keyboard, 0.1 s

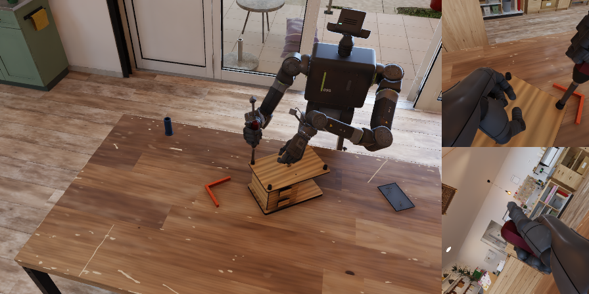R 160 937 1060, 56 -28 -78, -83 -10 -55, 0, tips 67 96 77, 21 34 81, 5 28 68, -11 27 62, -27 37 72. L 234 1073 1069, -55 82 15, 26 0 96, 5, tips 17 -32 106, 18 -62 108, 6 -43 74, -10 -41 66, -21 -39 59. Base. Camera 2065, -1 69 73, 100 1 0

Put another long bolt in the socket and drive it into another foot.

R> r3
